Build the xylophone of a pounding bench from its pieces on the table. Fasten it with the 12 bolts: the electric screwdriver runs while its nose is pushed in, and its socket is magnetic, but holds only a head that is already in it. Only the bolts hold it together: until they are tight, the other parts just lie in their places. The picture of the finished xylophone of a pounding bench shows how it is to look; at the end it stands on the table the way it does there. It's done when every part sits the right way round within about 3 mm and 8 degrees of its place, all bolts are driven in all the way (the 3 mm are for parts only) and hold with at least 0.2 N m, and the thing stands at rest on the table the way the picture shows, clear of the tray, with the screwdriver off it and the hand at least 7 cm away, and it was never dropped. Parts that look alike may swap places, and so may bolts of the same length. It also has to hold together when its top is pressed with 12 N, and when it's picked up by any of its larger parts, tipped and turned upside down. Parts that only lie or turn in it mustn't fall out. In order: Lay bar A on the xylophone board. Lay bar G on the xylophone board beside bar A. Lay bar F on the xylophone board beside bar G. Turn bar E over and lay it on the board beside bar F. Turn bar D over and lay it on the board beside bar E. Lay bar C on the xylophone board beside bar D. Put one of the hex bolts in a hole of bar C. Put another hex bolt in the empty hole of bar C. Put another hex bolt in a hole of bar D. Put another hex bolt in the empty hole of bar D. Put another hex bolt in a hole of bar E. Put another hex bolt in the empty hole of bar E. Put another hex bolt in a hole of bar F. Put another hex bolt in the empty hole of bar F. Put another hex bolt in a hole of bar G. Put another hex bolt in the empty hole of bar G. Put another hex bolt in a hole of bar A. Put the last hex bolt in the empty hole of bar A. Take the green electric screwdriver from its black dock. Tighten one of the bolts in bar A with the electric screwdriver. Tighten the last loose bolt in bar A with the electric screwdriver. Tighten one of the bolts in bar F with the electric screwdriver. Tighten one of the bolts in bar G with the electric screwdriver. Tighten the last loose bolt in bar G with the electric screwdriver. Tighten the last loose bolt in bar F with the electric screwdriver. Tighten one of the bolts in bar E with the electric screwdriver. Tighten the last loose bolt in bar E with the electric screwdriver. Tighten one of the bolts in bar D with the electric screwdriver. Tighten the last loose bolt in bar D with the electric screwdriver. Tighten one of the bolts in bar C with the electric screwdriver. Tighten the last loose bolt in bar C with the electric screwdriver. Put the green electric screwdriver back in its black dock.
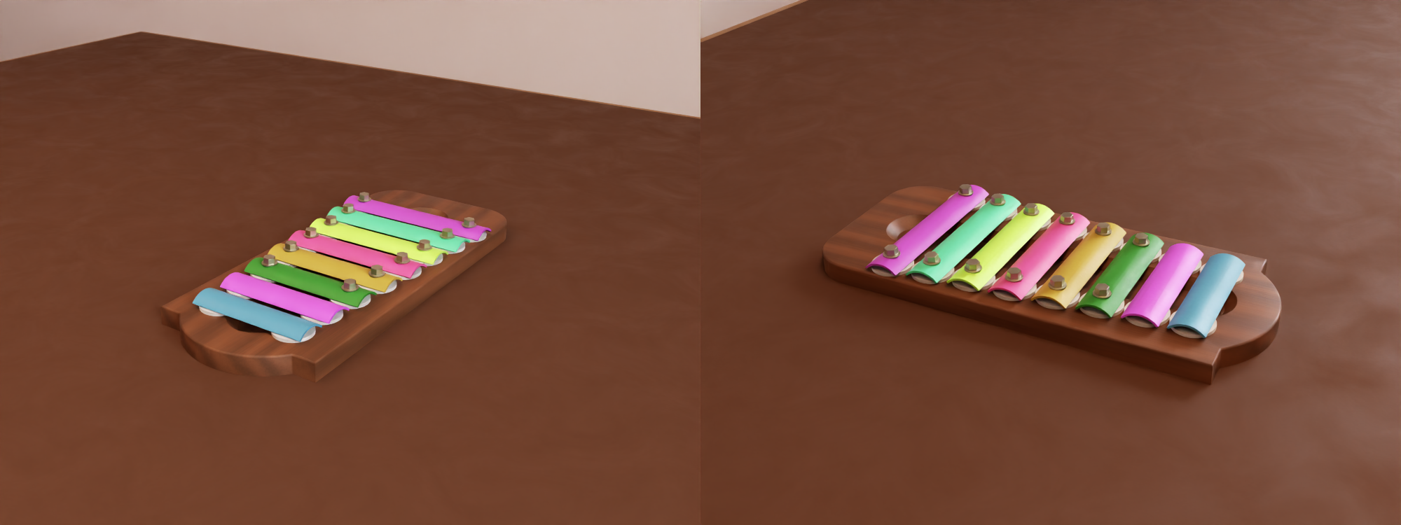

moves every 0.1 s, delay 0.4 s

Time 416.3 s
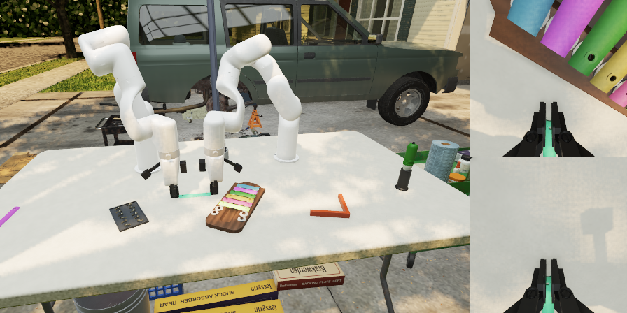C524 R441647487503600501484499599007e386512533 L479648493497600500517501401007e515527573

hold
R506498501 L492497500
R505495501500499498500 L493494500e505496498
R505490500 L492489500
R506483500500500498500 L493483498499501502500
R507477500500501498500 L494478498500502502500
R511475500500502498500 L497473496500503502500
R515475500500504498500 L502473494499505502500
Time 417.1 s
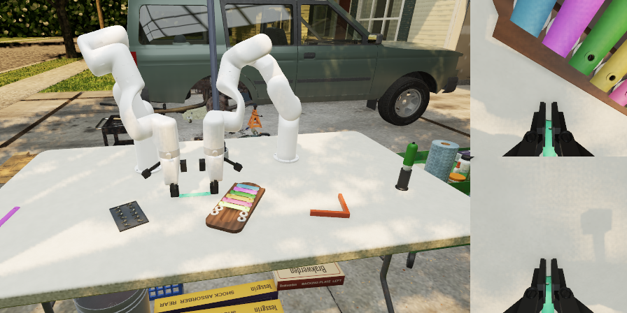C524 R441646487503600501484499599006e385513534 L479647493497600500517501401007e515526573

R522481501500507498500 L509479491499509503500
R528488500500510498500 L515486487500511503500
R533493499500512498500 L519492485500513503500e515492488
R535495496499513498500 L520496483500514502500
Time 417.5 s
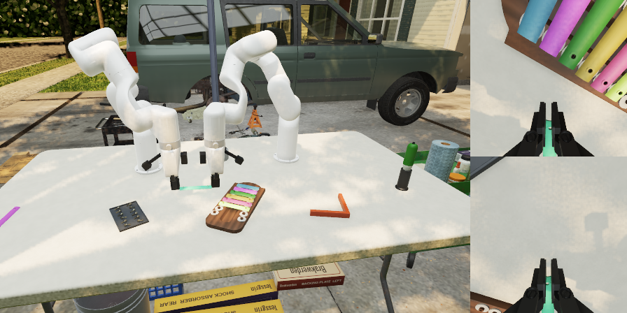C524 R443637488503600501487499599006e374515537 L481638492498600501514501401007e520523574

R537496493499513497500 L520498480500514502500
R537497489499513497500 L520498477500514502500
R538496483499512498500 L520499473499514502500
R536496479499511498500 L519501471500513501500e498505480
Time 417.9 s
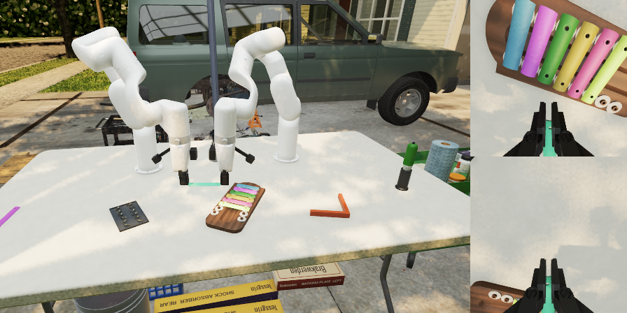C524 R453634487502600501504499600007e378514536 L492633486497600501498501400007e526519571

R533496474499510497500 L517501469500511501500
R531496471498508497500e565507525 L514500468500509501500
R527496470498506498500 L510500468500508501500
R521498470499505498500 L505500469500507501500
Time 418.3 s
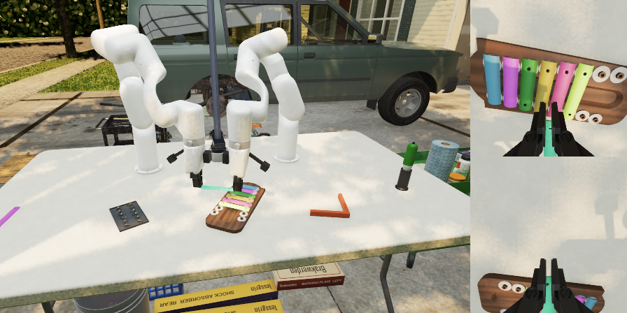C524 R466634483502600501523499597007e396511535 L503634474497600502478501402007e527520565

R518502475499504498500 L502504475500505501500
R514506480 L499508483500504501500
R510510488499501499500 L496513491
R507512493 L493516498
